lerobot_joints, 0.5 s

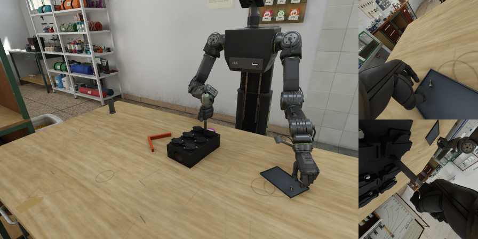R joints 23 17 -44 103 -13 -39 -54, 599 -32 183, 96 -26 -14, 23 95 -21, 0, tips 30 54 86, 17 31 58, 5 26 62, -7 23 59, -18 23 58. L joints 30 12 12 63 -6 -60 26, 621 402 28, 6 -8 -100, -78 -62 1, 4, tips 15 -28 91, 15 -52 91, 6 -36 63, -9 -34 55, -18 -32 50. Torso joints 750. Base. Camera 1338 426 577, -72 -55 -42, -59 81 -5
{"right_j1.pos": 22.9, "right_j2.pos": 16.7, "right_j3.pos": -43.7, "right_j4.pos": 102.7, "right_j5.pos": -12.8, "right_j6.pos": -39.4, "right_j7.pos": -54.2, "right_grip.pos": 0, "right_thumb_x.pos": 29.5, "right_thumb_y.pos": 53.6, "right_thumb_z.pos": 85.9, "right_index_x.pos": 16.6, "right_index_y.pos": 30.5, "right_index_z.pos": 58.2, "right_middle_x.pos": 4.6, "right_middle_y.pos": 26.3, "right_middle_z.pos": 61.9, "right_ring_x.pos": -7.3, "right_ring_y.pos": 22.9, "right_ring_z.pos": 58.7, "right_little_x.pos": -17.7, "right_little_y.pos": 23.0, "right_little_z.pos": 57.9, "left_j1.pos": 30.1, "left_j2.pos": 12.4, "left_j3.pos": 11.9, "left_j4.pos": 63.4, "left_j5.pos": -5.9, "left_j6.pos": -59.6, "left_j7.pos": 26.5, "left_grip.pos": 5, "left_thumb_x.pos": 14.6, "left_thumb_y.pos": -27.6, "left_thumb_z.pos": 90.7, "left_index_x.pos": 15.2, "left_index_y.pos": -51.6, "left_index_z.pos": 91.4, "left_middle_x.pos": 5.7, "left_middle_y.pos": -36.2, "left_middle_z.pos": 62.8, "left_ring_x.pos": -8.6, "left_ring_y.pos": -34.1, "left_ring_z.pos": 55.5, "left_little_x.pos": -17.7, "left_little_y.pos": -32.5, "left_little_z.pos": 49.9, "t1.pos": 749.8, "forward.pos": 0.0, "left.pos": 0.0, "turn_left.pos": 0.0}

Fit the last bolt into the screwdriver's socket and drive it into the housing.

{"right_j1.pos": 22.9, "right_j2.pos": 16.8, "right_j3.pos": -43.7, "right_j4.pos": 102.8, "right_j5.pos": -12.6, "right_j6.pos": -39.6, "right_j7.pos": -54.2, "right_grip.pos": 0, "right_thumb_x.pos": 28.8, "right_thumb_y.pos": 55.2, "right_thumb_z.pos": 85.3, "right_index_x.pos": 16.8, "right_index_y.pos": 37.4, "right_index_z.pos": 46.6, "right_middle_x.pos": 4.6, "right_middle_y.pos": 39.3, "right_middle_z.pos": 49.0, "right_ring_x.pos": -8.9, "right_ring_y.pos": 36.9, "right_ring_z.pos": 44.9, "right_little_x.pos": -18.7, "right_little_y.pos": 34.3, "right_little_z.pos": 36.3, "left_j1.pos": 33.6, "left_j2.pos": 7.3, "left_j3.pos": 7.9, "left_j4.pos": 59.9, "left_j5.pos": -29.5, "left_j6.pos": -71.0, "left_j7.pos": 72.6, "left_grip.pos": 5, "left_thumb_x.pos": 14.3, "left_thumb_y.pos": -27.6, "left_thumb_z.pos": 91.0, "left_index_x.pos": 14.5, "left_index_y.pos": -51.9, "left_index_z.pos": 91.8, "left_middle_x.pos": 5.7, "left_middle_y.pos": -36.3, "left_middle_z.pos": 62.9, "left_ring_x.pos": -8.7, "left_ring_y.pos": -33.3, "left_ring_z.pos": 55.2, "left_little_x.pos": -17.8, "left_little_y.pos": -32.5, "left_little_z.pos": 49.5, "t1.pos": 749.4, "forward.pos": 0.0, "left.pos": 0.1, "turn_left.pos": 0.0}
